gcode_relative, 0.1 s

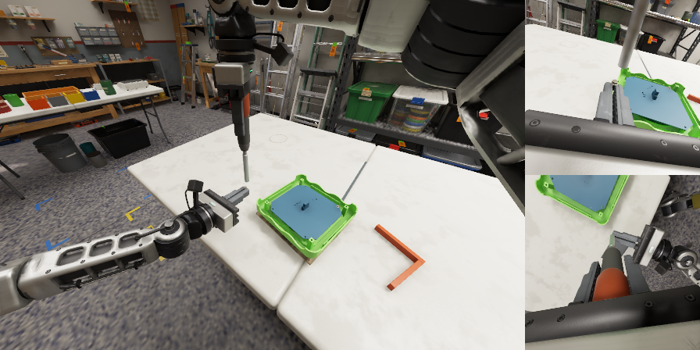R 499 -3 322, 0 0 -100, -96 26 0, 35. L 493 7 128, 71 -70 -12, -70 -71 0, 3. Base. Head -6 38. Camera 126 -9 475, 78 -8 -62, -10 -99 0

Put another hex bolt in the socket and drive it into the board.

T1 G91 G1 X0.2 Y1.6 Z-5.4 A0.0 B0.0 C0.0 S0.4
T2 G91 G1 X0.0 Y0.0 Z0.0 A0.0 B0.0 C0.0 S5.3
